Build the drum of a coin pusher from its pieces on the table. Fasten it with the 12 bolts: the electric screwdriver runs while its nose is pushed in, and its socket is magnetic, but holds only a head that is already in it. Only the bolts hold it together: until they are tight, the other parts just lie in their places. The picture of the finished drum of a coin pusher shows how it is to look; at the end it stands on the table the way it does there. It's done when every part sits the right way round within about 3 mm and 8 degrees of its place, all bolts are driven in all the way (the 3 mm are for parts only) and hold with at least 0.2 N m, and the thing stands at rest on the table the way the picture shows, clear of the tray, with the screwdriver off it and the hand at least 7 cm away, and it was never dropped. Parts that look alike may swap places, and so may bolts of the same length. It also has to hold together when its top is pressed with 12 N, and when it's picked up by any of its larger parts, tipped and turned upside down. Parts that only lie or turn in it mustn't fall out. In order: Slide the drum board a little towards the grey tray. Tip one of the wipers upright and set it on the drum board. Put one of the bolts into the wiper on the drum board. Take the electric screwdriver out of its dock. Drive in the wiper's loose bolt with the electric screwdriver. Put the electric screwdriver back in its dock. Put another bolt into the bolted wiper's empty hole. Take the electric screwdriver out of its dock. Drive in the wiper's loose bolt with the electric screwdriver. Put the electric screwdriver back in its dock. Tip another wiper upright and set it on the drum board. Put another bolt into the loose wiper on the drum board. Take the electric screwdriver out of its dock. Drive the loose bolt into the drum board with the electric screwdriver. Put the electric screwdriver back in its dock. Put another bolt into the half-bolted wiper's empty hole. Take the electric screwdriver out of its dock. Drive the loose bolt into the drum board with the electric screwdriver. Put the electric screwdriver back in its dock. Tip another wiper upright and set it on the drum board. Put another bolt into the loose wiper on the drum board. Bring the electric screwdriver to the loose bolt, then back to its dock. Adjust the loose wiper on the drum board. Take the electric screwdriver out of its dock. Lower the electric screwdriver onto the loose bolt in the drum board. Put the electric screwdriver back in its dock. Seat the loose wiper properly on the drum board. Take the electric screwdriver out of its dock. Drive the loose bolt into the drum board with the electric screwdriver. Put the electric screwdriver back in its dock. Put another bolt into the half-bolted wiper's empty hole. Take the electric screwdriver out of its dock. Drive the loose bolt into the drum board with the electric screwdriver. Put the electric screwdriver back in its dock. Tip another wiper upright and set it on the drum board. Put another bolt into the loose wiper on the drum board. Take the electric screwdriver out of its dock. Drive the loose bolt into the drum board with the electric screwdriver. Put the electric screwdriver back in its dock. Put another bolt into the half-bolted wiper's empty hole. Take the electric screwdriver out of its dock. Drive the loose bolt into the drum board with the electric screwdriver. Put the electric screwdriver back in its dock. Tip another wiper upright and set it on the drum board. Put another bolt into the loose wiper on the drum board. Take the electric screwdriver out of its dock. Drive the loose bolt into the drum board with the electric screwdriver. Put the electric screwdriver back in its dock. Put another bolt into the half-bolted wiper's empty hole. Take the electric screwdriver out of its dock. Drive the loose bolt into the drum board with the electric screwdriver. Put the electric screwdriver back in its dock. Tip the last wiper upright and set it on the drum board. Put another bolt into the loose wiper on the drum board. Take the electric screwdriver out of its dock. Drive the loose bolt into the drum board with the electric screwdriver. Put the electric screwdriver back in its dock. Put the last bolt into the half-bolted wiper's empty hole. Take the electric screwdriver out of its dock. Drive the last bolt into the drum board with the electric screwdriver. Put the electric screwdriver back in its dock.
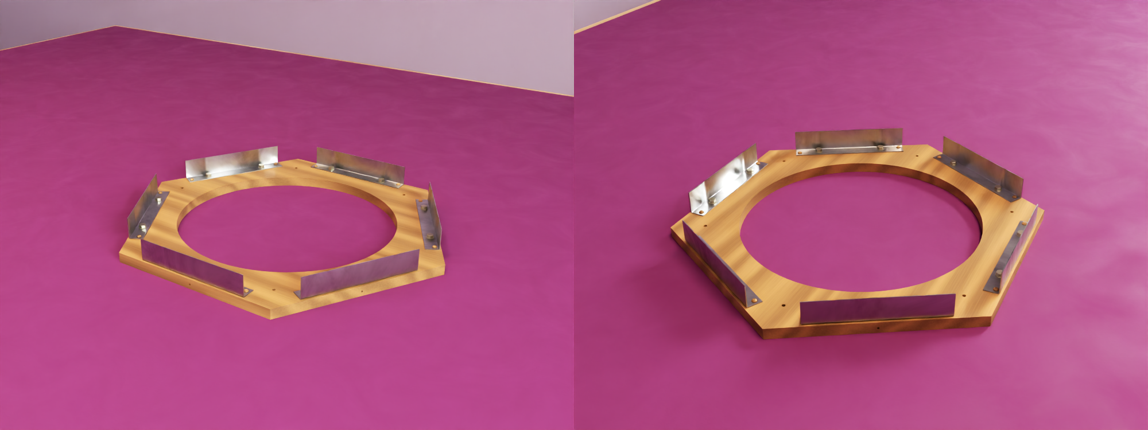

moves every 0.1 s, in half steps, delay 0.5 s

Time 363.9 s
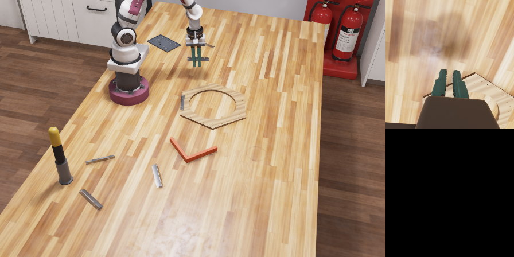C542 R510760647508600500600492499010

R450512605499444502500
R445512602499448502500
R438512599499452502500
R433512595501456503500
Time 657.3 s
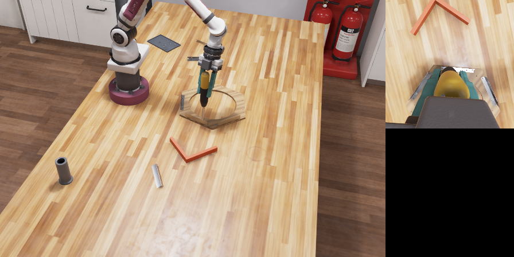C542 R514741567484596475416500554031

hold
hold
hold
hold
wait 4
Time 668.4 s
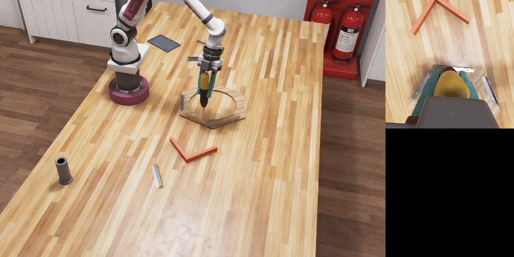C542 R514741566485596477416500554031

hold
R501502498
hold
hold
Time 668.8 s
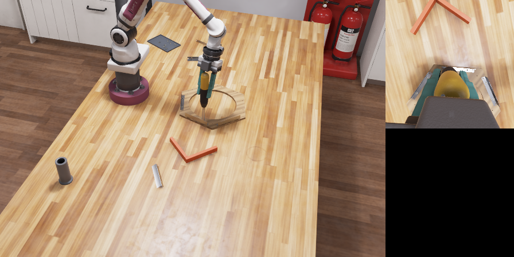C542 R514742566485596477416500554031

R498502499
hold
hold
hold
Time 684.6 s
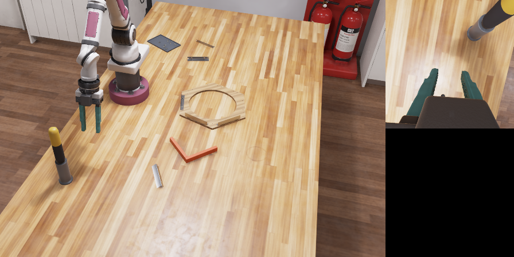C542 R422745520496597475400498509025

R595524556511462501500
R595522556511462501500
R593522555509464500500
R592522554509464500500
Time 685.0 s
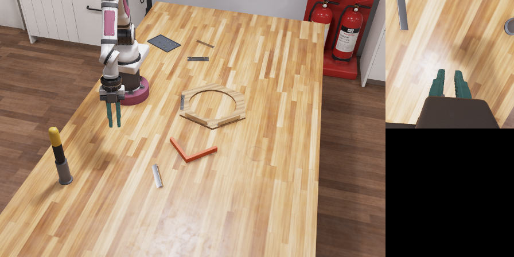C542 R440749531501598481401498484016

R593522555509464500500
R593522555509464500500
R593522555508464502500
R593526555508464502500
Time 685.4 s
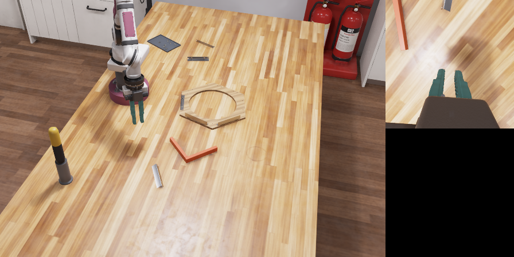C542 R459754542503599487409498460016

R593528555508464502500
R593528555508466502500
R592526554507466503500
R581524549505474503500
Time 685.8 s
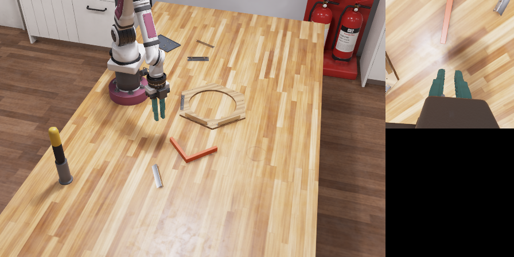C542 R475758551503600492420498441016

R568522543504482500500
R548520529504490497500
R532516517
R518510509
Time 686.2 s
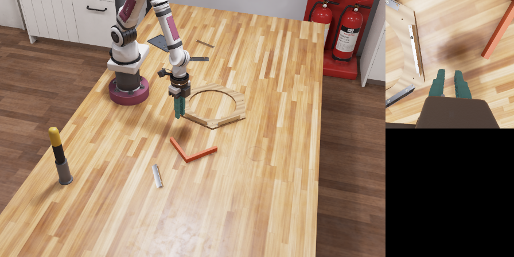C542 R494763562500600497436498423016

hold
hold
hold
hold
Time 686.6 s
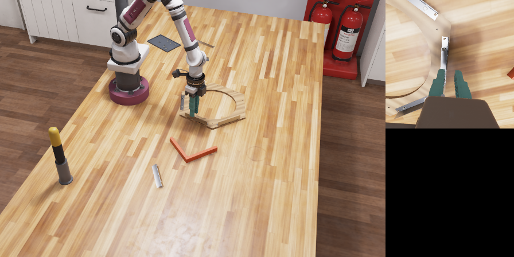C542 R506768569499600499446499416016

hold
hold
hold
hold
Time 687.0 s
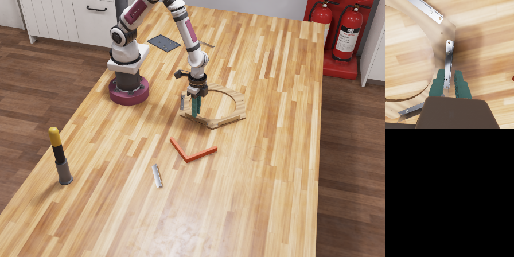C542 R508768570500600499446500416016

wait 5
R500506500
R499524497
R500538496
R500530496
R501512498
hold
hold
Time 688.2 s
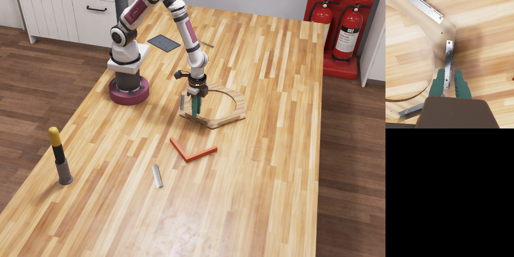C542 R508769570500600500446500416016

hold
hold
hold
hold
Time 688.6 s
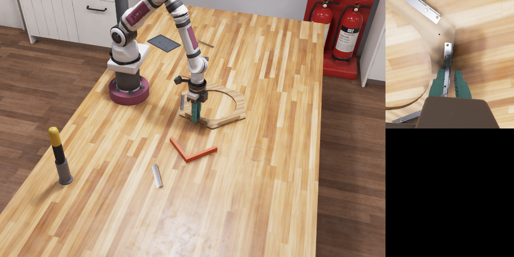C542 R508774570500600500446500416016

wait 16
R500500500500500500484
hold
hold
hold
hold
hold
hold
hold
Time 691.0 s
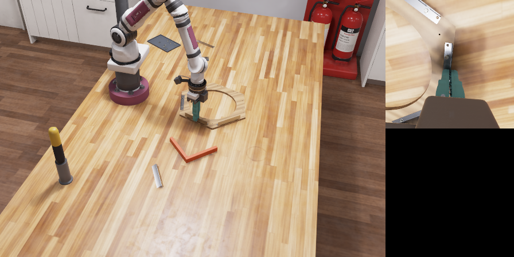C542 R508774570500600500446500416000

hold
hold
hold
hold
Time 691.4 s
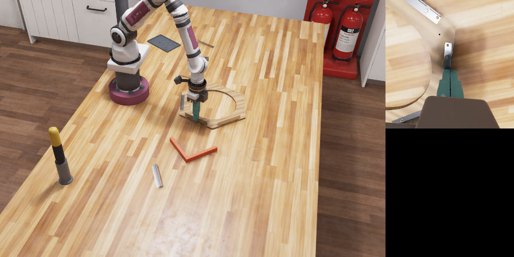C542 R508774570500600500446500416000

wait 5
R500496500
R500492500
hold
R500498500
hold
hold
hold
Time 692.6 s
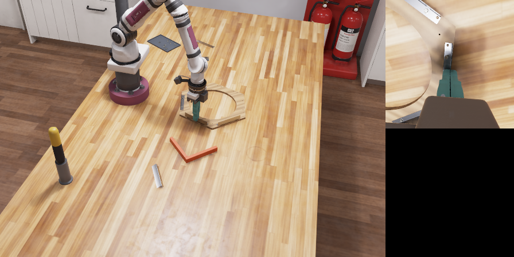C542 R508774570500600500446500416000

hold
hold
hold
hold
hold
R500502500
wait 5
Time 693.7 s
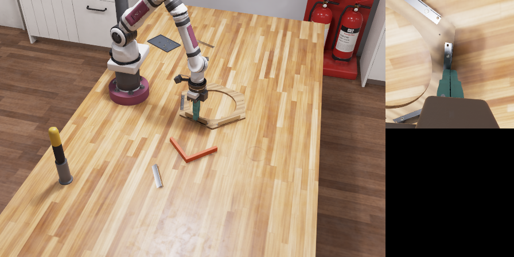C542 R508773570500600500446500416000

hold
hold
hold
hold
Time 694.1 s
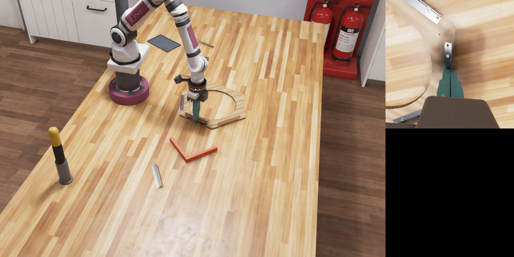C542 R508774570500600500446500416000

R500502500
hold
hold
hold
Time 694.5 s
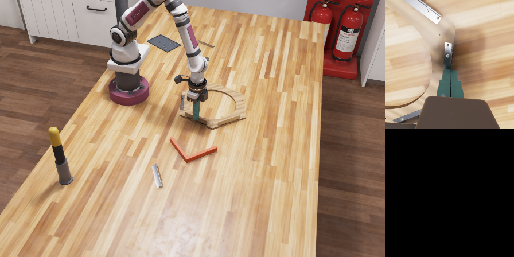C542 R508774570500600500446500416000

hold
hold
hold
hold
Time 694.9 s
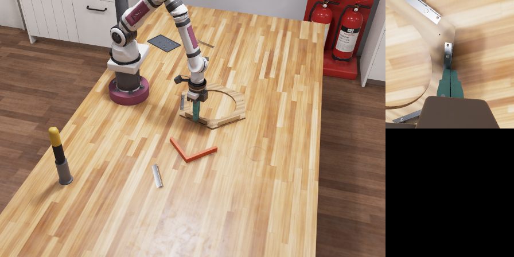C542 R508774570500600500446500416000

hold
hold
R500502500
R500504500
R500504500
hold
R500502500
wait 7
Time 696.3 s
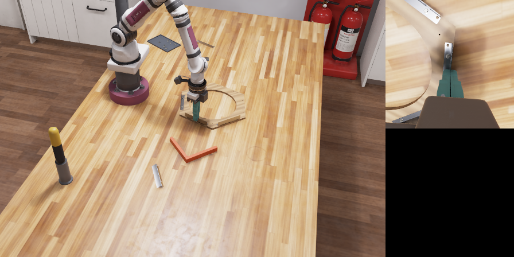C542 R508774570500600500446500416000

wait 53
R500502500500500500514
R500502500500500500512
hold
hold
hold
hold
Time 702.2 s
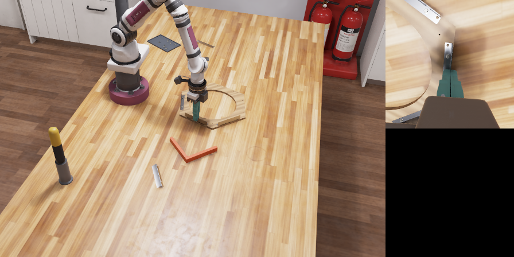C542 R508774570500600500446500416000

R500500500500500500518
R500496500
R500494500
R500492500
R500494500
hold
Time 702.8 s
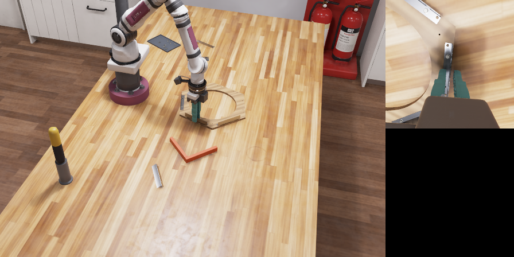C542 R508775570500600500446500416012

hold
R500500500
hold
hold
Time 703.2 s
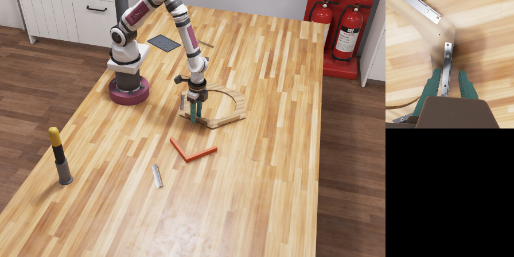C542 R508773570500600500446500416030

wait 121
R500486500
R496468498
R474460485498504499500
R442464468498510499526
R419468455497520496500
R409470450497530496500
R405470448495534496500
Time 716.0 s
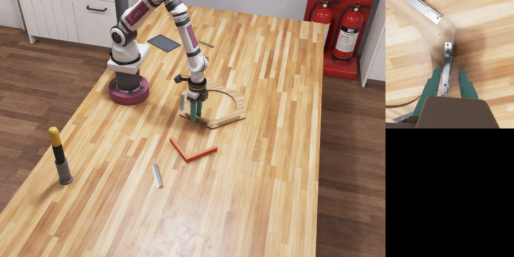C542 R508772570500600500446500416030

R403472448493536497500
R403474448492538498500
R403474448492540498500
R401472447492540498500
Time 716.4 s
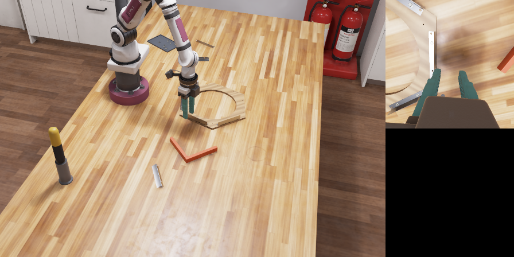C542 R495764563503600498438500422042

R402472445491538500500
R402474445491538500500
R402476445491538500500
R402476445492540503500
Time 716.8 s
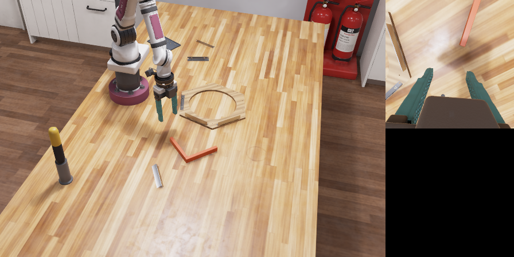C542 R478759554506600494422501437056

R402474445492540503500
R402474445490538502500
R402474445490538502500
R402476445489538504500
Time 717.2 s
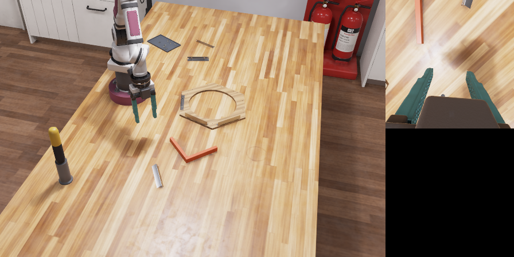C542 R456752542507599487407501464056

R400476444491538505500
R400476444491538505500
R403476443491538505500
R403480443491532505500
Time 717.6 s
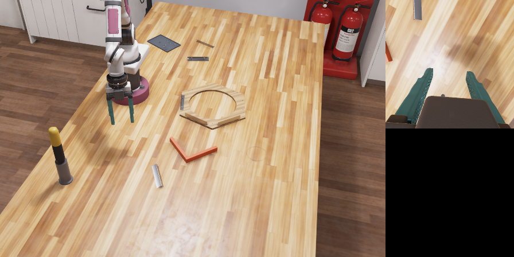C542 R437747531503598480401501490056

R404482441494524504500
R421498429496514505500
R444520416
R464528417
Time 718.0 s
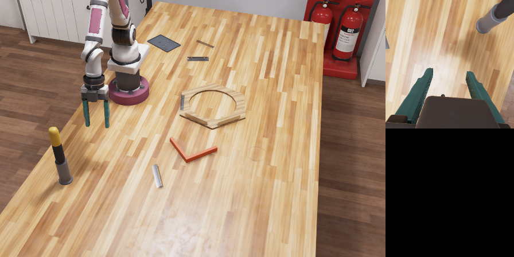C542 R417742520496597475401500517056

R474520428
R484510446
R488504464497500501500
R494502480
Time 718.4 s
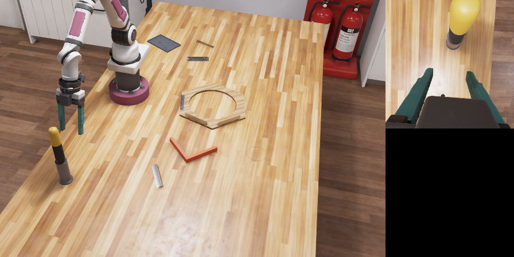C542 R400740507491596473405500531056

hold
R500500496
hold
hold
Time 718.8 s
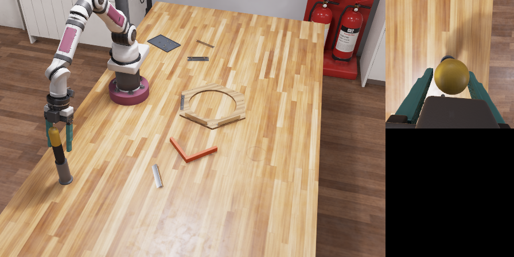C542 R395744494490596473405499531056

R500502500500500500460
R500500500500500500460
R500500500500500500460
hold
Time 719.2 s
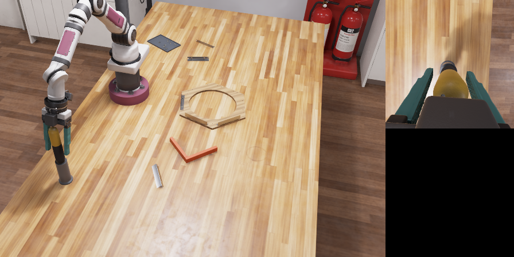C542 R394744492490596473405499531056

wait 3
R500500500500500500460
R500500500500500500463
R498500499
hold
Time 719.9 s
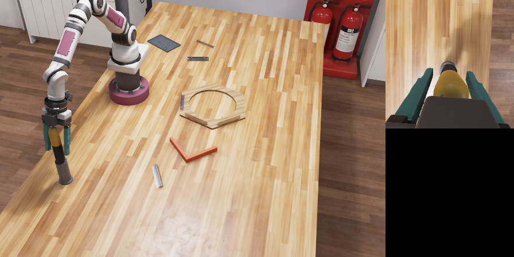C542 R394744492490596473405499531056

hold
hold
hold
hold
hold
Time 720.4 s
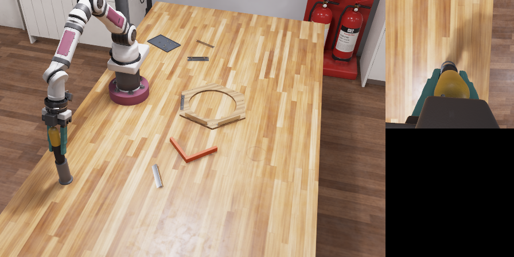C542 R395744492491596473405499531031

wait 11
R498494499
R498478499
R498456499
R500432500
R500420500
R500426500
R503438499
R503450499
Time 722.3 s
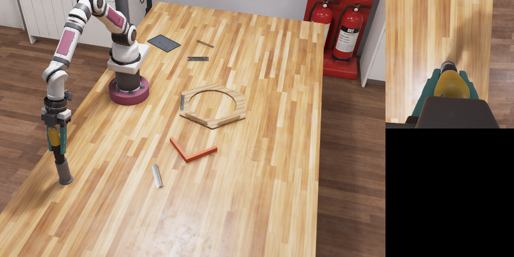C542 R394741492490596473405499531031

R504462502
R513476510
R527488517
R541498526501502498500
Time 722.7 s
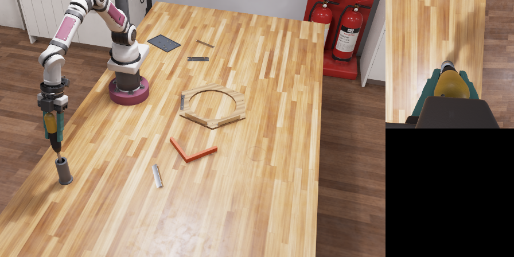C542 R394727492490596473405499531031

R553500534504504497500
R569502541505504494500
R581506549508506493500
R589508555510506494500
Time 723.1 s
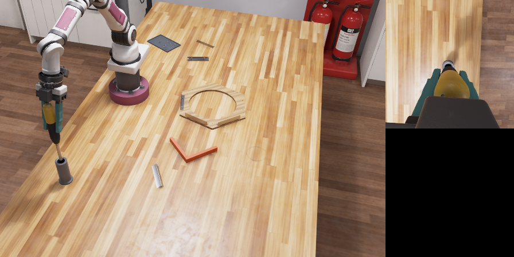C542 R396720493490596472405499531031

R592510559509506495500
R593510557509508495500
R593510557509508495500
R595510556508506497500
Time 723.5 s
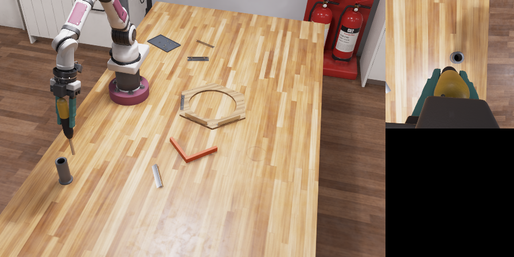C542 R406721499491596474406500533031

R594510558505506498500
R595510561504508500500
R593510560504508500500
R593510560504506500500
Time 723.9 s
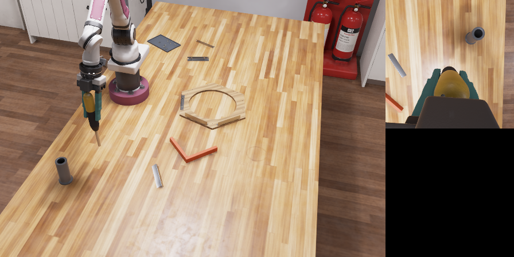C542 R427723512492598480408501539031

R592510559504506502500
R592510559502506501500
R593510561500506500500
R592510563499506502500
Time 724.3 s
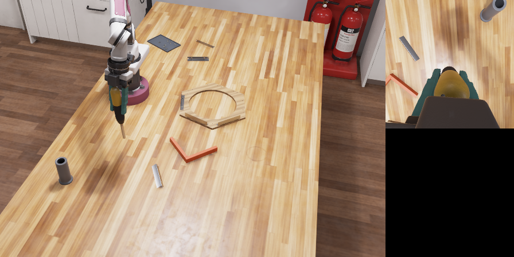C542 R446725524491598483410499543031

R593508561499506502500
R592510563497506501500
R592512563496504500500
R589512564496504500500
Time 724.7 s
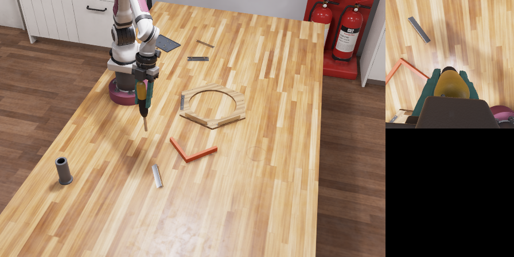C542 R465728536488598483412497547031

R588512566496504500500
R586512565494504499500
R583514563495504497500
R575514557
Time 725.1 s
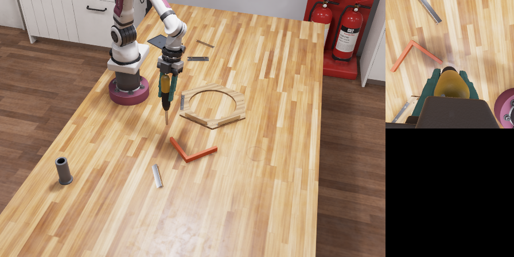C542 R482729547485597481414497551031

R560516546499502497500
R536520526
R516522512
R505514503
